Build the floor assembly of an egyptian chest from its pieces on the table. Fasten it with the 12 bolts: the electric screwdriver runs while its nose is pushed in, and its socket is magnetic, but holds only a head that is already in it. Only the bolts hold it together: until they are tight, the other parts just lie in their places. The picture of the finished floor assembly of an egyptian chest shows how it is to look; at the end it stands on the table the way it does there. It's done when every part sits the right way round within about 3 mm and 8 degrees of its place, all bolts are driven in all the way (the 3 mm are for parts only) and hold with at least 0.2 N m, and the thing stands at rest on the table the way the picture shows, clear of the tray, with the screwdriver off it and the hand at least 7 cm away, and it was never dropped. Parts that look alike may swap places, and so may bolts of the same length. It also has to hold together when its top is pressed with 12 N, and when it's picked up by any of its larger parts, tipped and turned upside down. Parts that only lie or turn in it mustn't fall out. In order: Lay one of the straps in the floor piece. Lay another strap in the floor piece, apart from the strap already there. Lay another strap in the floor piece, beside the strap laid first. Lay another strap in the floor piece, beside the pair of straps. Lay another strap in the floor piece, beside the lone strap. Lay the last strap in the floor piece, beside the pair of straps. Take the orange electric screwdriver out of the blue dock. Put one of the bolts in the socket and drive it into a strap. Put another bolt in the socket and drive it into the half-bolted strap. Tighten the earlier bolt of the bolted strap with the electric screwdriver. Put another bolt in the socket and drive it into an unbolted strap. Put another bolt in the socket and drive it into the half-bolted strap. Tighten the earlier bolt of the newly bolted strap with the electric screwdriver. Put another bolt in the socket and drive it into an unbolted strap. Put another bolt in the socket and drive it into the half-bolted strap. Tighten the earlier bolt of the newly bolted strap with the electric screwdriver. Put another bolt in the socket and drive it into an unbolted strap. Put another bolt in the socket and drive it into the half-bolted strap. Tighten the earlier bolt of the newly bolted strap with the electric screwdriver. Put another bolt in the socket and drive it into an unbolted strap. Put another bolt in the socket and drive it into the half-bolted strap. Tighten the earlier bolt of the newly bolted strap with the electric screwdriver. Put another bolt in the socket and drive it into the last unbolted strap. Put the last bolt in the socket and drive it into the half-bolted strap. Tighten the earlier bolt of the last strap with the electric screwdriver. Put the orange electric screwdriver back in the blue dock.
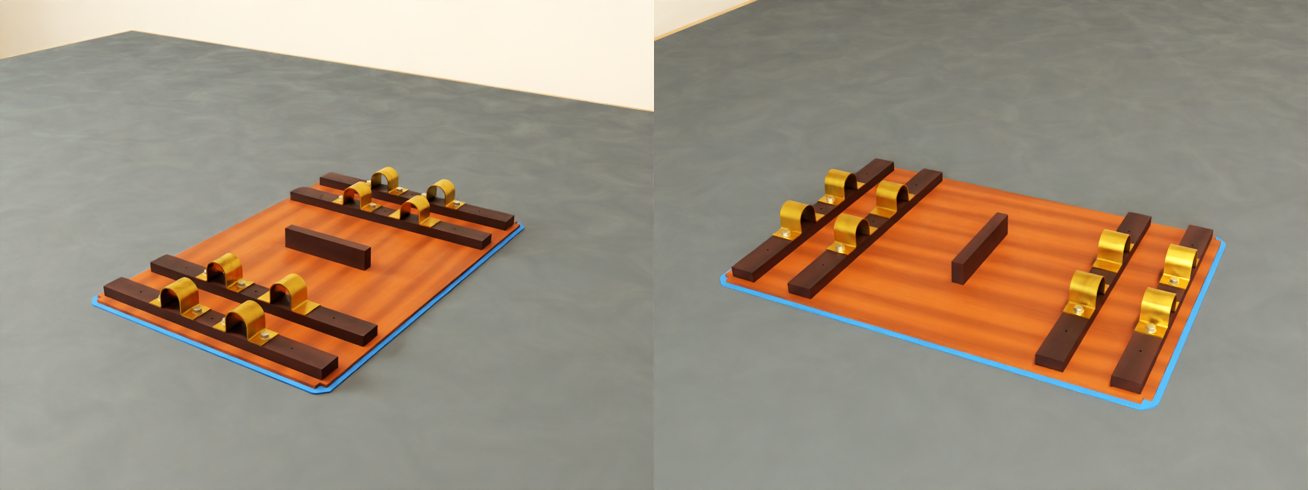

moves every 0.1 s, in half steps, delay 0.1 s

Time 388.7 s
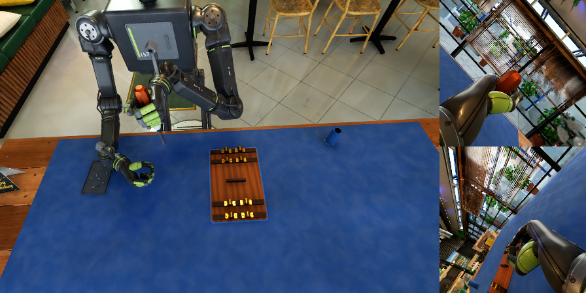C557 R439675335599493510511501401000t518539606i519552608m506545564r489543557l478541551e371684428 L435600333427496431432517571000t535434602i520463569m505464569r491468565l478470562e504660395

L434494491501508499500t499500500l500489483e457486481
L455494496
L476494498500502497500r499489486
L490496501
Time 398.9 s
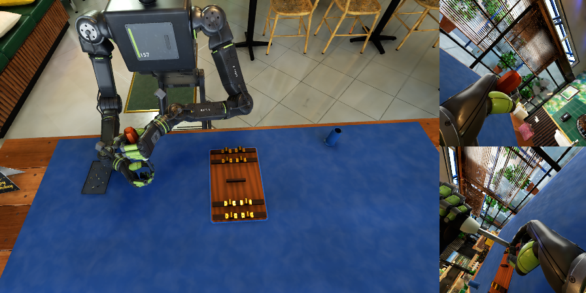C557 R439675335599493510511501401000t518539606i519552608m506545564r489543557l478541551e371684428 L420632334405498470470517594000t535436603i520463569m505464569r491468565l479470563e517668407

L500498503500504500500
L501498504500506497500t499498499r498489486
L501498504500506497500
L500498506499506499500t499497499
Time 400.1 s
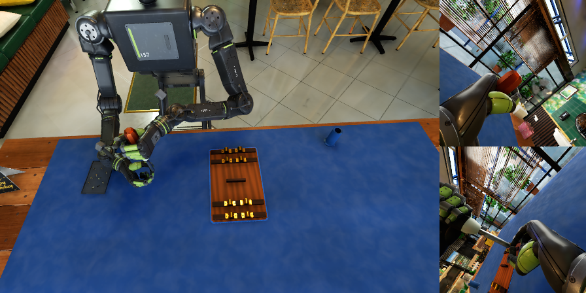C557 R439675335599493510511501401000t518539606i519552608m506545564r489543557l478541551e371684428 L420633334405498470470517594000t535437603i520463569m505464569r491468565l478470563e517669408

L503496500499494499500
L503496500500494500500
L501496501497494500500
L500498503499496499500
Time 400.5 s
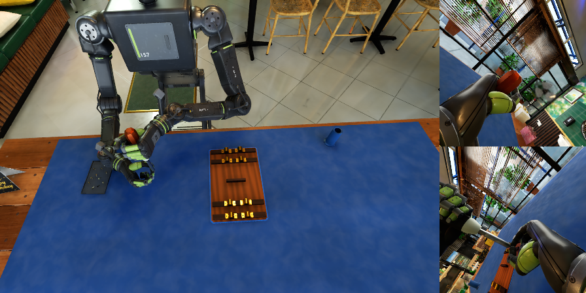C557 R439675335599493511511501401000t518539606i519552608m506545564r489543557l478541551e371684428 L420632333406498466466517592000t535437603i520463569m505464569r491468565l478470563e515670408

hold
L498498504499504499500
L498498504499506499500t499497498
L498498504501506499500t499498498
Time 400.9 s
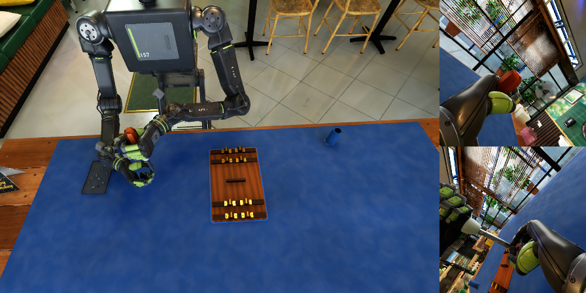C557 R439675335599493510511501401000t517539606i519552608m506545564r489543557l478541551e371684428 L420633333406498466466518592000t535437603i520463569m505464569r491468565l478470563e514670409

L498498504501508499500r500489486
L500496506499510499500t499498499
L500498506500512500500
L500498508501514499500
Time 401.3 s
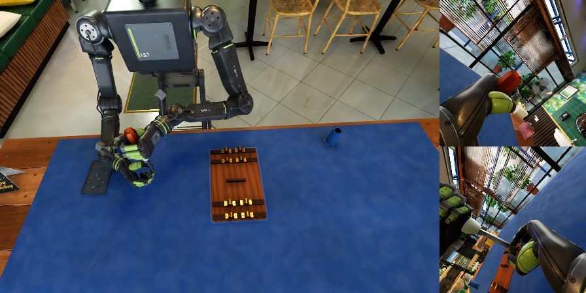C557 R439675335599493510511501401000t517539606i519552608m506545564r489543557l478541551e371684428 L419633334404498472472517594000t535437603i520463569m505464569r491468565l478470562e517668408

L500498506500510497500
L500498503499502499500r499489487
L501498499500490500500
L503496494499480501500e468526516
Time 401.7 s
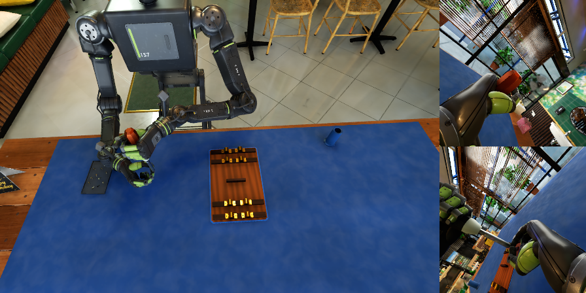C557 R439675335599493511511501401000t517539606i519552608m506545564r489543557l478541551e371684428 L420633334403499474474517595000t535437603i520463569m505464569r491468565l478470563e519667407

Rt501504497 L503496494499478501500
L503498494499482501500
L501498499499492499500r498489487
L500498503500504497500
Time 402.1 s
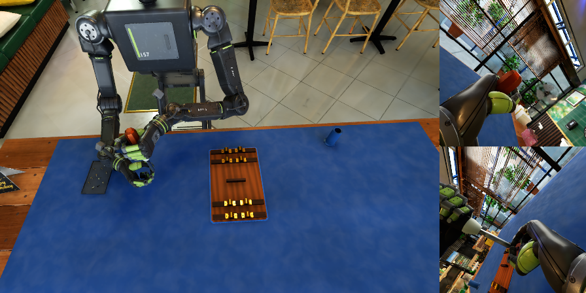C557 R439675335599493510511501401000t517539606i519552608m506545564r489543557l478541551e371684428 L420633333407498463463517591000t535437603i520463569m505464569r491468565l478470562e513671410

L498496507499512499500m500490488
L498494507499512499500
L500492506500508497500l500489483
Rt500504498 L500488506
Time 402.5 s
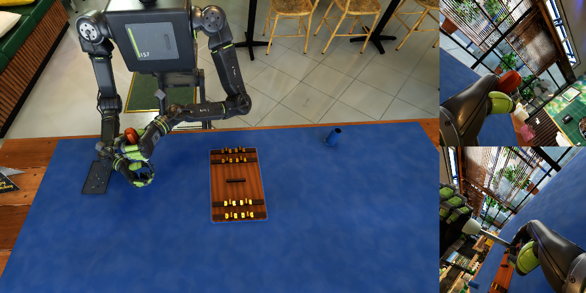C557 R439675335599493510511501401000t518539606i519552608m506545564r489543557l478541551e371684428 L420633333405498469469517593000t535437603i520463569m506464569r491468565l478470562e516670409

L498484504
L498482504
Ri501496498 L500486503r499489487
L500488503
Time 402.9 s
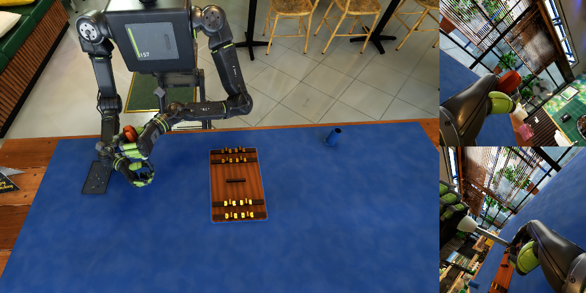C557 R439675335599493510511501401000t517540605i519551607m506545564r489543557l478541551e371684428 L420630334405498470470518594000t535437603i520463569m506464569r491468565l479470562e517668407

hold
L500494503
hold
hold
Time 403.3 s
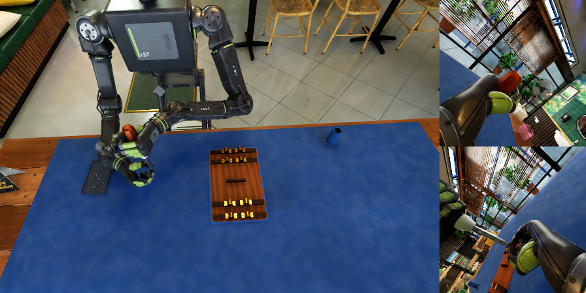C557 R439675335599493510511501401000t517540605i520551607m506545564r489543557l478541551e371684428 L420629334405498470470518594000t535437603i520463569m506464569r491468565l479470562e517667406

Li501490489
hold
hold
hold
Lt499497498
Ll499490484
Lt499496498
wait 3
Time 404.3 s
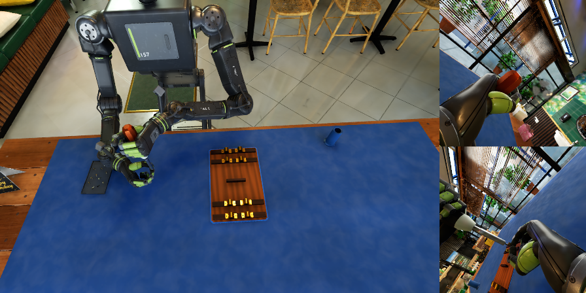C557 R439675335599493510511501401000t517540605i520551607m506545564r489543557l478541551e371684428 L420629334405498470470518594000t535436603i520463569m506464569r491468565l478470562e517667406

Lt498496497
hold
Lt498495497
hold
Lt499497498
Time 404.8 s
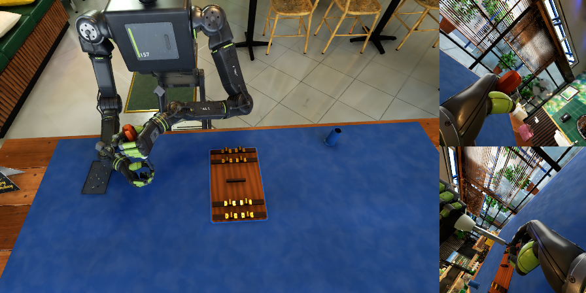C557 R439675335599493510511501401000t517540605i520551607m506545564r489543557l478541551e371684428 L420629334405498470470518594000t535436602i520463569m506464569r491468565l478470562e517667406

Lt500499499
hold
hold
hold
Lt499497499i502490488
hold
Lm499490488
Lt499498499l500490483
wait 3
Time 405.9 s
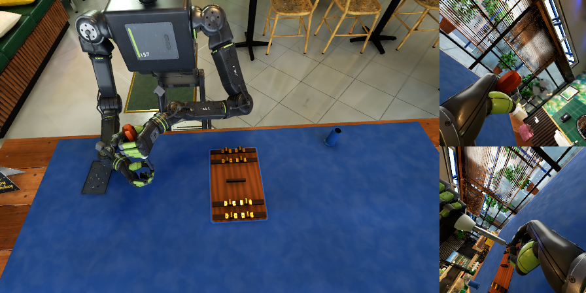C557 R439675335599493510511501401000t517540605i520551607m506545564r489543557l478541551e371684428 L420629334405498470470518594000t535437603i520463569m505464569r491468565l478470562e517667406

hold
hold
hold
Lm500490488
hold
Li501490488
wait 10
Li501490489
hold
hold
hold
Lt499497498r500489487
hold
hold
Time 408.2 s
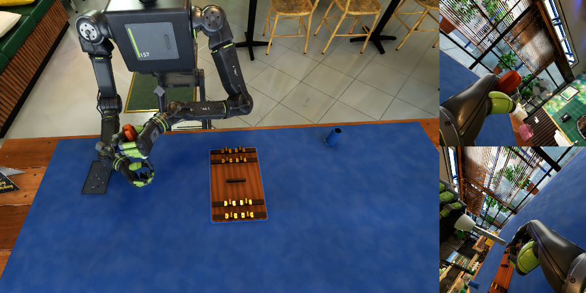C557 R439675335599493510511501401000t517540605i520551607m506545564r489543557l478541551e371684428 L420629334405498470470518594000t535436603i520463569m505464569r491468565l478470562e517667406

Lt499496498m500490489r499489487
hold
Lt498496498l499490484
Lt498496497
hold
Lt499498498
Lt500499500
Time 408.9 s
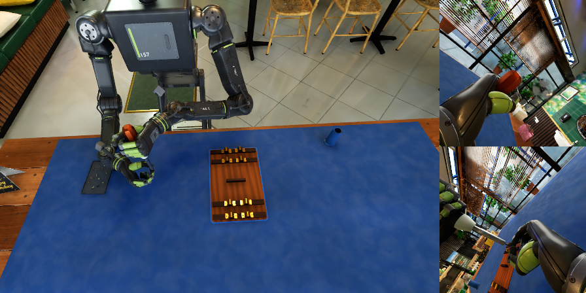C557 R439675335599493510511501401000t517540605i520551607m506545564r489543557l478541551e371684428 L420629334405498470470518594000t535436602i520463569m506464569r491468565l478470562e517667406

Lr498489487
Lm500490488
Lt499497499
Lt499497498
hold
Lt499496497
Ll500489484
Lt498496498r499489487
Lt498496498
Li502490488
R499498501t500503499i500498498m500500501l500500501e494500497 L504494502t499497498
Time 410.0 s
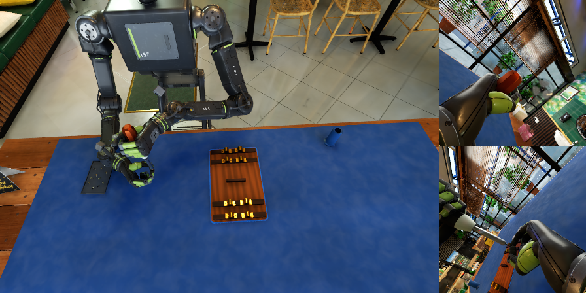C557 R439675335599493510511501401000t517540605i520551607m506545564r489543557l478541551e371684428 L420629334405498470470518594000t535436602i520463569m506464569r491468565l478470563e517667406

R493500501t500502500i500500499m500499505r500499504l501499503e487498495 L510490502t500498499
R487498501t500496501i499507500m500501507l501497505 L526488498501496499500t500499499e521490499
R483498500499500501500t500494501i499508501m500499508r501498507l500499505 L545490493503494500500e532488505
R480496500498500507500i499506501l500499503 L567496492501490501500e546492517
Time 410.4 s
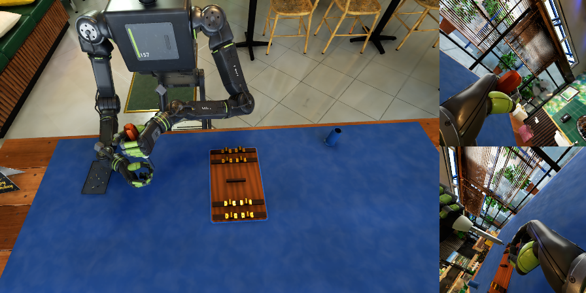C557 R437675335599493510511501401000t517540606i519553607m507544568r490542560l479540554e369684428 L422628333405498469469517593000t535436603i520463569m506464569r491468565l479470563e519666406

R480496502498500516500m500499504r500499503l500500502 L584502495501488501500
R482494504498500524500r500500502l501500502 L593508500503486500500i501490488
R484492504496500531500 L592512507503486500500e557498551
R484490504496500534500r500500501e441472482 L590516516503486500500
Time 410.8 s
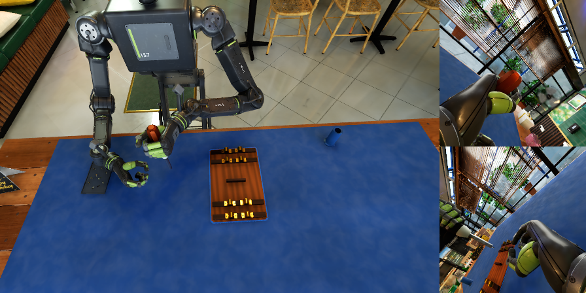C557 R433675335599504510510501401001t517535606i518559608m507543574r490540565l479539558e362682427 L439629331408498461461515591000t535437603i520463569m506464569r491468565l479470563e530666413

R484490504496500534500l500500501 L587520525500486500500
R486492502496500531500 L584526533501486501500e542508579
R489492503495500530500 L581528542503484500500
R491494503498500524500 L575530550503484500500e532506594
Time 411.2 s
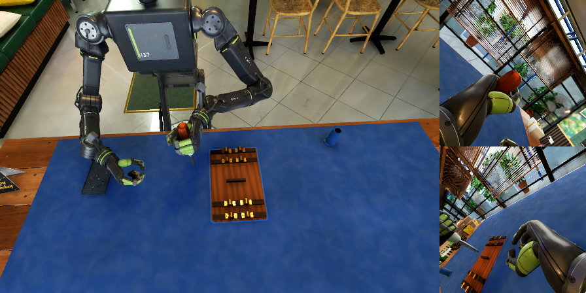C557 R429675335594532510510501401002t517534607i518559608m507543575r490540566l479539560e349675422 L461635337414497450450513585000t535437603i520463569m506464569r491468565l479470563e542667433

R493494501498500516500 L569534558501486501500
R496496501498500510500 L562534565501486501500
L555534572501486501500e488516624
L549536572503488500500
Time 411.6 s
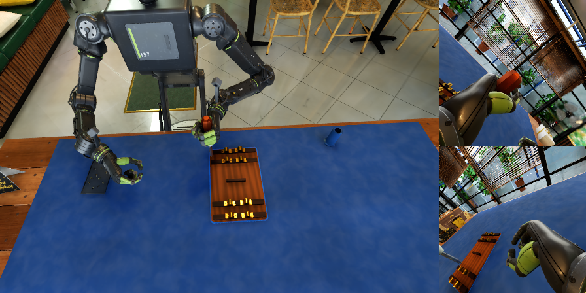C557 R428675335590542509510501400002t517534607i518559608m507543575r490540566l479539560e347673421 L477642349420497440441512580000t535437603i520463569m506464569r491468565l479470563e544669458

L541538566503490500500
R499498501 L528538550501492501500
L516538532500494500500i501490489
L508530514
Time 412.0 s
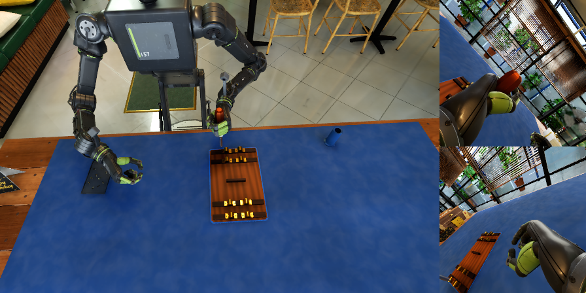C557 R428675335590542509510500400002t517534607i518559608m507543575r490540566l479539560e347673421 L485651361424497435435510575000t535437603i520463569m506464569r491468565l479470562e536671479

L503518506l499490483
L500508500
L500504500
L499502501503500500500
